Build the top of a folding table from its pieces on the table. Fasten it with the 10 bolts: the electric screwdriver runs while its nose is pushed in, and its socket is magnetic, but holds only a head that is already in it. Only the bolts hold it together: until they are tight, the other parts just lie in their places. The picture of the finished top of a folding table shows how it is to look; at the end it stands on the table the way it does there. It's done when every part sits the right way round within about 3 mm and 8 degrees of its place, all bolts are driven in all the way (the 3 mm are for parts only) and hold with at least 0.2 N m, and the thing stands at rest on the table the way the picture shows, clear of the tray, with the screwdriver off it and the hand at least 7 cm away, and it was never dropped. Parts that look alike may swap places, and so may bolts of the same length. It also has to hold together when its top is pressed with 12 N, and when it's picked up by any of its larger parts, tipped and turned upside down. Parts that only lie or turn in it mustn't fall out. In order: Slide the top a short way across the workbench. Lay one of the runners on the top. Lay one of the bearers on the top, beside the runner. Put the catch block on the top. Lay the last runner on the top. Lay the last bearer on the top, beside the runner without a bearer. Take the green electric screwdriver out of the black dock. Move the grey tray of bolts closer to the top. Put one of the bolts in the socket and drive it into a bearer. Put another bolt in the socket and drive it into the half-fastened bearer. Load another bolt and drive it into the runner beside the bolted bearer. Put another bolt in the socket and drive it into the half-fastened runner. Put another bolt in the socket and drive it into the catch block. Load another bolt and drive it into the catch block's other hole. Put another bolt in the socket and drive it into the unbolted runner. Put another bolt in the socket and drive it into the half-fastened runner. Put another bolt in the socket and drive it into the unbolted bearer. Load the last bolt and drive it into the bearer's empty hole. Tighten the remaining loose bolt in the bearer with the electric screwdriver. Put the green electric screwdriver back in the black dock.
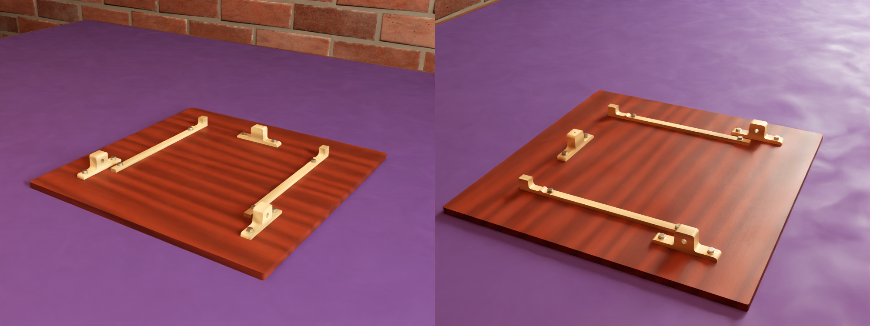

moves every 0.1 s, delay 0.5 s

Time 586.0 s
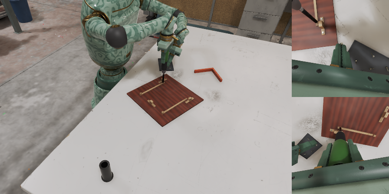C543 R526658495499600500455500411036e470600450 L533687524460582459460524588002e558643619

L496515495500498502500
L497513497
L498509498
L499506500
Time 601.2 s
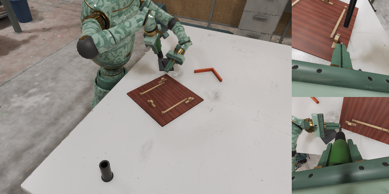C543 R516641495529590532462542418036e441606439 L531687511444554437425500566002e551657618

hold
hold
hold
hold
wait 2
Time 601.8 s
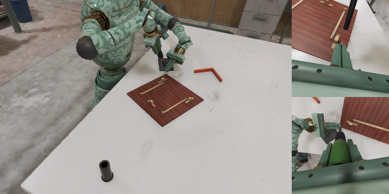C543 R516641495529590533462543418036e441607439 L531687512443553437425500567002e551658618

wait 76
R499499501
R500501502
R501505504
R503510505
R504513506
R504512506
R502509505
R502507504 L499498501
R502506503
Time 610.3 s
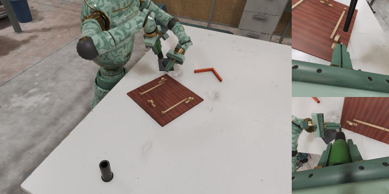C543 R517643496529590533462543418036e441607439 L531687512443553437425500567002e551658618

R501505502
R501505502
hold
hold
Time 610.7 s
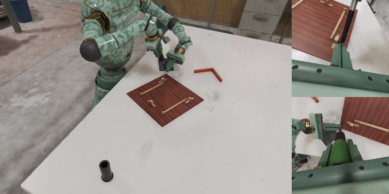C543 R519648498529590533462543418036e444610439 L531687512443553437425500567002e551658618

hold
R499501501
R499498500
R498496499
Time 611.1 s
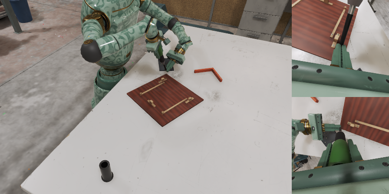C543 R519650499530589533462543418036e445611439 L531687512444554437425499567001e551658618

hold
R499498500
hold
hold
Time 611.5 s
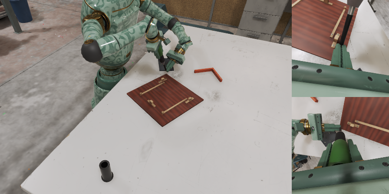C543 R519650499529590533462543418036e445611439 L531687512444554437425500567002e551658618

hold
hold
hold
hold
